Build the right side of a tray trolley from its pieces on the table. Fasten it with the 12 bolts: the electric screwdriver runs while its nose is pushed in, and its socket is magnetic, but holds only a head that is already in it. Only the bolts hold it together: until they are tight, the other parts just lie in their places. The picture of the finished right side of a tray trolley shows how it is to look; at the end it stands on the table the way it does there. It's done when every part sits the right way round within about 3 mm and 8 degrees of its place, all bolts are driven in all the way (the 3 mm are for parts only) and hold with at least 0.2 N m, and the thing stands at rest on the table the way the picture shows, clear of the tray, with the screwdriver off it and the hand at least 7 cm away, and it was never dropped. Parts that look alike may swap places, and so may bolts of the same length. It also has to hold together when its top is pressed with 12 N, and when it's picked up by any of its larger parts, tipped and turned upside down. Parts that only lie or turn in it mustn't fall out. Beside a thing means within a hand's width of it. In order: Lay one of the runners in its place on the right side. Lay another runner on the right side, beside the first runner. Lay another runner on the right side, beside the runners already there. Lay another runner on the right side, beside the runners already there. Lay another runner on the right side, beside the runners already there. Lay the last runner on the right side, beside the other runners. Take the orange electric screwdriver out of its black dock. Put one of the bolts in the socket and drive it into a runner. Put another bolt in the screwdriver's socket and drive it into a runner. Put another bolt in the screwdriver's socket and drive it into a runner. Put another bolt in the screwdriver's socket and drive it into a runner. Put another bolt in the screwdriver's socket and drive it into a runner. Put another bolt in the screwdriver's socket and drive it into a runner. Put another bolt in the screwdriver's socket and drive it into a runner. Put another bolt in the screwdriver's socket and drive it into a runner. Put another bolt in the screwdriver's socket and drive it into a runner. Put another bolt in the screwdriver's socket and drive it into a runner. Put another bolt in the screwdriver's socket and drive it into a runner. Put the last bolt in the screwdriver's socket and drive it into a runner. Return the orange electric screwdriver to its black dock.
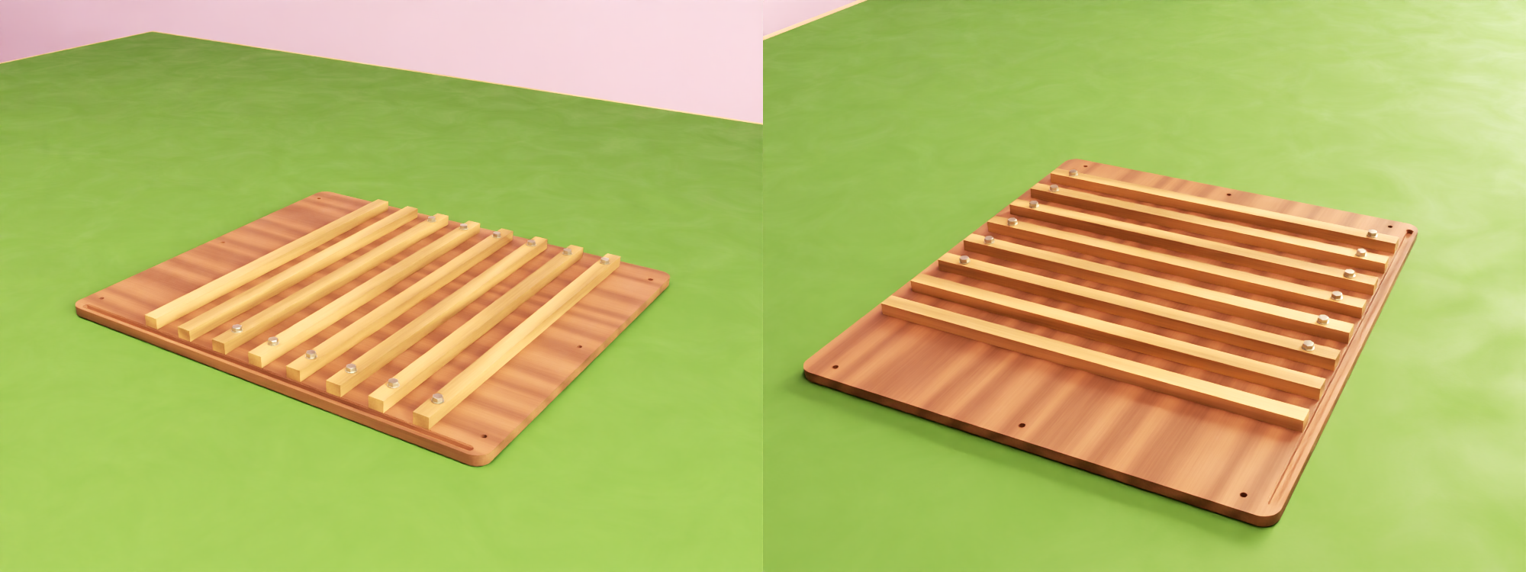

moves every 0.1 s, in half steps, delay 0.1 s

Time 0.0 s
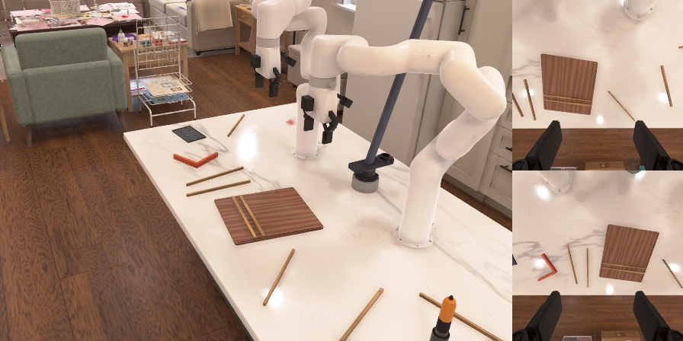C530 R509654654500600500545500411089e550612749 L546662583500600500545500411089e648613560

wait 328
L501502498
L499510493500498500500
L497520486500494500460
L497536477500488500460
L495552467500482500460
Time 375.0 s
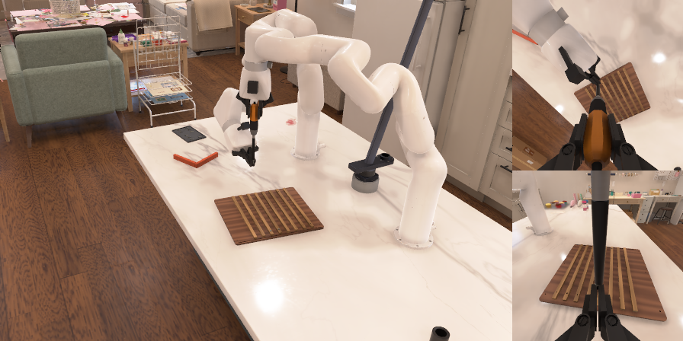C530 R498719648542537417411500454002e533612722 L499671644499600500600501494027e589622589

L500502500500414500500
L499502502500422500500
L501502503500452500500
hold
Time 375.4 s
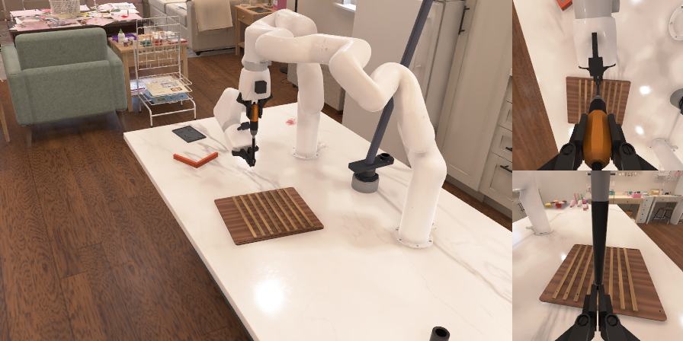C530 R498719648542537417411500454002e533612722 L499671644499600500590501543027e590622590

L499502502
L499500502
hold
hold
hold
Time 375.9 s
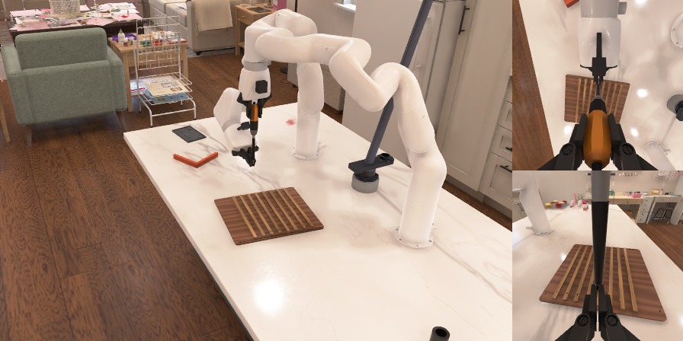C530 R498718648542537417411500454002e533612722 L499671645499600500589501545027e590622590

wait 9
L498500499
L500498500
R500498500 L500494500
L500490500
L500490500
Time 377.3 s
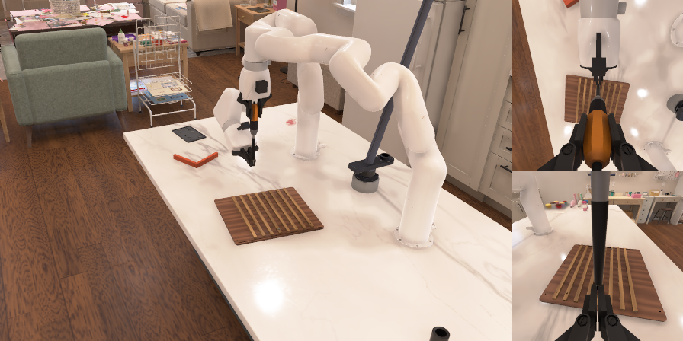C530 R498718648542537417411500454002e533612722 L499670644499600500589501545027e590622590

L500490500
hold
hold
R500500500
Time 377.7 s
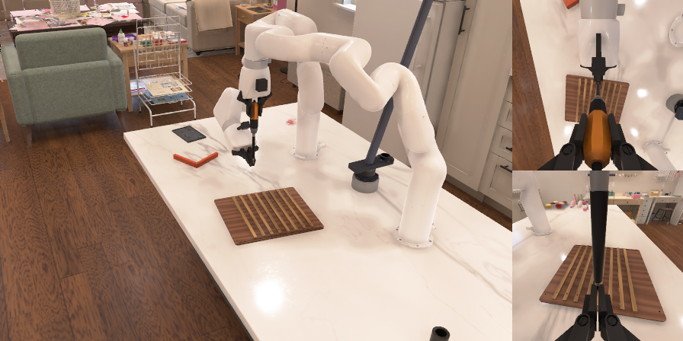C530 R498718648542537417411500454002e533612722 L499669644499600500589501545027e590622590

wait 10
L500500500
L500502500
L500504500
hold
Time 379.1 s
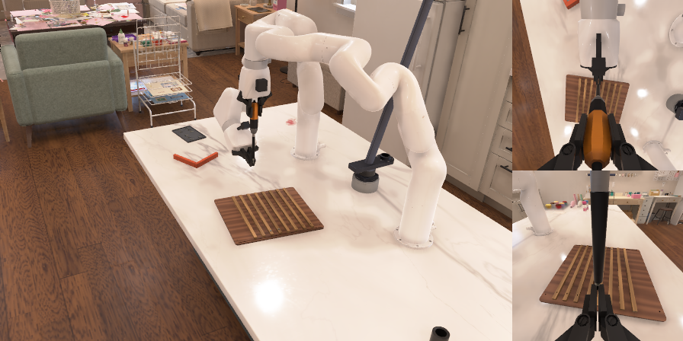C530 R498718648542537417411500454002e533612722 L499669645499600500589501545027e590622590

L500502500
L500502500500498500500
L500504500500476500500
L500502500500448500500
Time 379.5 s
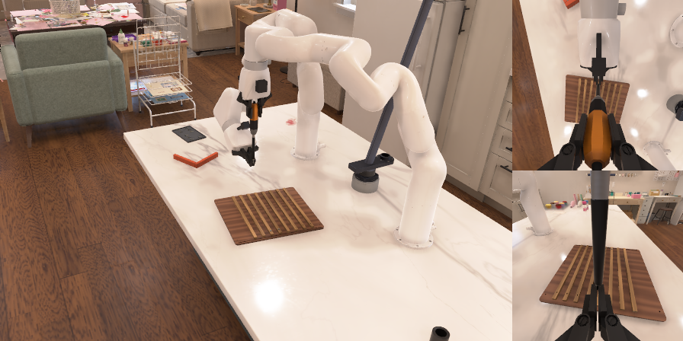C530 R498718648542537417411500454002e533612722 L499670644499600500588501548027e590622590

L502500501500426500500
L502500501500412500500
L500502500500424500500
L498500499500452500500
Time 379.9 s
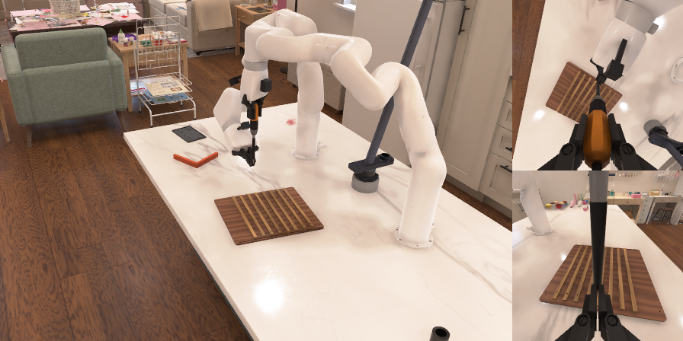C530 R498718648542537417411500454002e533612722 L499670645499600499555501583027e591622591

L500502500500502500500
L500502500499554502500
L500502500499592502500
L500502500500608500500
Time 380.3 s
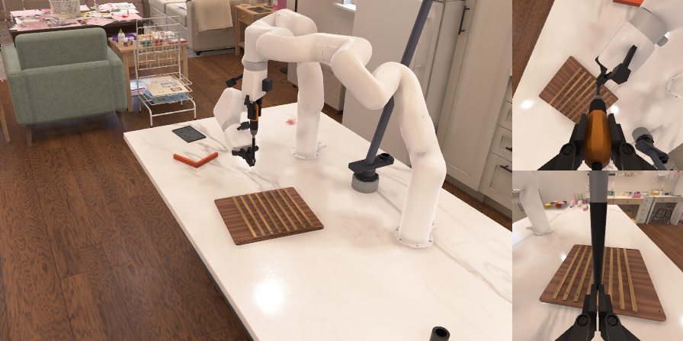C530 R498718648542537417411500455002e533612722 L499671645499600499554501584027e591621592

L499502497500614500500
L498500499500616500500
L498498499500606500500
L500498500499594502500
